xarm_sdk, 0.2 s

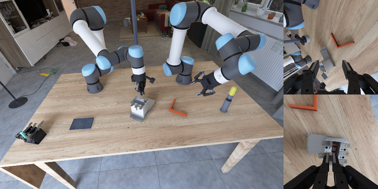R 408 2 192, 7 6 -100, 89 -46 3, 7. L 497 320 256, -48 -40 -78, 73 31 -61, 60. Camera 1102 -23 760, -76 2 -65, 8 100 -6
right.set_servo_cartesian([408.0, 2.2, 192.2, 178.2, -5.1, 63.0])
right.set_gripper_position(68)
left.set_servo_cartesian([497.3, 320.4, 255.9, -142.1, 8.4, 119.6])
left.set_gripper_position(596)

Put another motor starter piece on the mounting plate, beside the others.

right.set_servo_cartesian([402.5, -6.2, 175.4, 179.9, -1.1, 55.9])
right.set_gripper_position(2)
left.set_servo_cartesian([493.6, 359.6, 257.6, -147.3, -1.4, 131.8])
